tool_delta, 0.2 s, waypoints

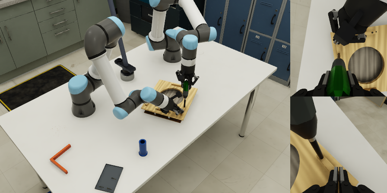R 171 1121 1176, 67 69 26, 36 0 -93, 2. L 204 976 1231, -1 100 -2, -85 0 52, 30. Camera 1202, -2 65 76, 100 3 0

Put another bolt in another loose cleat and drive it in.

R500500500500500500515 L500500504500500500488
